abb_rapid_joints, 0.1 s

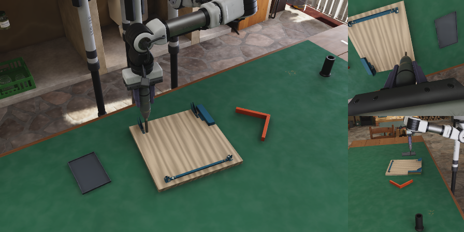R joints 26 106 92 99 74 86 -86, 356 -498 203, 0 1 -100, -64 -77 0, 35. Torso joints 625. Base. Camera 825 -1199 896, -34 66 -67, 89 46 0
MoveAbsJ [26.3,105.9,91.6,99.5,74.4,85.9,-85.5], vmax, fine, tool0;
g_MoveTo 34.9;
Set_torso [625.3];
Set_base [0.0,0.0,0.0];

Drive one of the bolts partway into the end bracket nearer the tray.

MoveAbsJ [28.4,104.8,92.9,89.9,75.3,87.1,-78.1], vmax, fine, tool0;
g_MoveTo 0.0;
Set_base [-0.1,-0.1,0.0];
